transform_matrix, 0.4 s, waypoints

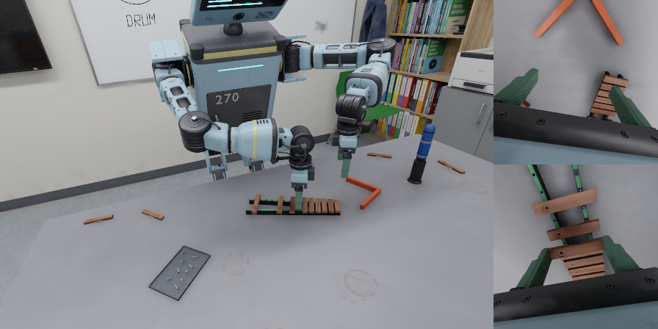R 478 70 56, 1 0 -100, -87 50 -1, 78. L 451 250 122, 0 0 -100, 87 -50 0, 110. Base. Camera 1098 -285 585, -84 25 -49, 32 95 -7
right matrix: -0.500 -0.866 0.013 0.478 -0.866 0.501 0.001 0.070 -0.007 -0.010 -1.000 0.056; gripper: 0.078
left matrix: 0.499 0.867 -0.005 0.451 0.867 -0.499 -0.005 0.250 -0.006 -0.002 -1.000 0.122; gripper: 0.110
base: 0.000 0.000 0.000

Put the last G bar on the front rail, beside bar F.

right matrix: -0.500 -0.866 0.013 0.477 -0.866 0.500 0.002 0.070 -0.009 -0.010 -1.000 0.054; gripper: 0.070
left matrix: 0.499 0.867 -0.004 0.451 0.867 -0.499 -0.004 0.250 -0.006 -0.002 -1.000 0.122
base: 0.000 0.001 0.000
